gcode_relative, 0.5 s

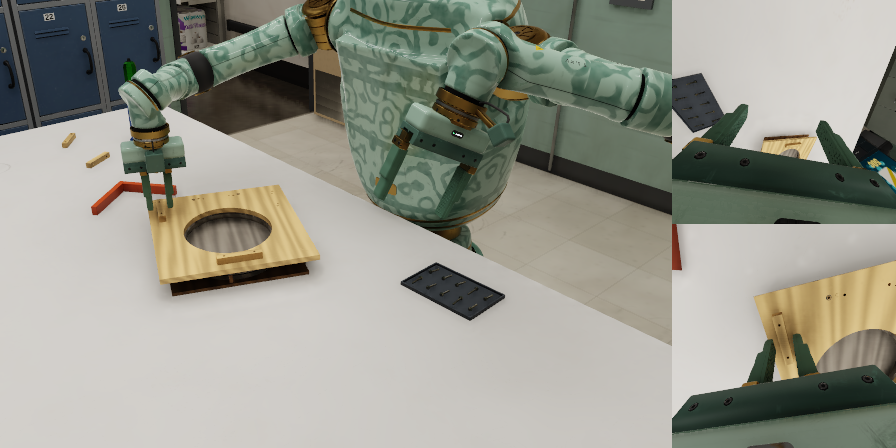R 549 -219 828, 0 2 -100, -92 40 0, 26. L 436 327 994, 40 -15 -90, 85 -31 43, 96. Base. Camera 1081 906 1402, -58 -67 -46, -75 66 0

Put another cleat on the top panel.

T1 G91 G1 X-7.6 Y-57.3 Z24.3 A-0.1 B0.0 C7.4 S30.7
